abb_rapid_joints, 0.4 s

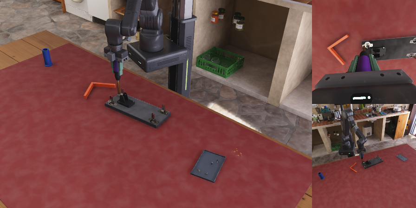R joints -48 33 96 0 50 22, 407 284 154, 1 1 -100, -44 90 0, 30. Torso joints 438. Base. Camera 938 1596 971, -40 -70 -59, -87 50 0
MoveAbsJ [-47.7,33.2,96.2,-0.2,49.8,22.0], vmax, fine, tool0;
g_MoveTo 30.0;
Set_torso [437.7];
Set_base [0.0,0.0,0.0];

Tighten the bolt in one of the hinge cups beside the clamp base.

MoveAbsJ [-47.6,33.6,96.4,-0.1,49.2,21.9], vmax, fine, tool0;
g_MoveTo 0.4;
